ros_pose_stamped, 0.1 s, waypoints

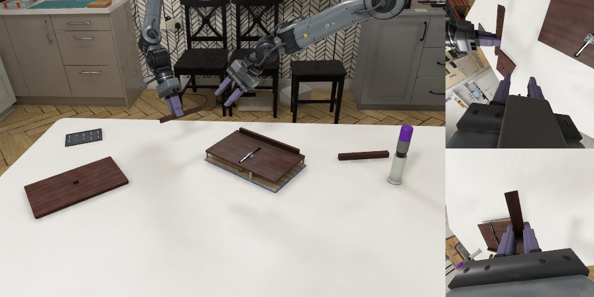R 229 -126 163, 4 52 -85, 9 -85 -52, 19. L 152 64 272, 50 -44 -75, -15 81 -57, 38. Base. Camera 818 1000 812, -48 -69 -54, -80 59 -5
right_pose: {position: {x: 0.2295, y: -0.1259, z: 0.1627}, orientation: {x: -0.962, y: -0.039, z: -0.032, w: 0.269}}
right_gripper: {position: 0.0192}
left_pose: {position: {x: 0.1522, y: 0.0639, z: 0.2718}, orientation: {x: -0.149, y: 0.923, z: -0.272, w: 0.226}}
left_gripper: {position: 0.0376}
base: {forward: 0.0000, left: 0.0000, turn_left: 0.000}

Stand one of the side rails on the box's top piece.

right_pose: {position: {x: 0.2260, y: -0.0666, z: 0.1936}, orientation: {x: -0.932, y: -0.122, z: -0.042, w: 0.338}}
right_gripper: {position: 0.0000}
left_pose: {position: {x: 0.1538, y: 0.0571, z: 0.2702}, orientation: {x: -0.149, y: 0.924, z: -0.271, w: 0.226}}
base: {forward: 0.0000, left: -0.0004, turn_left: 0.000}
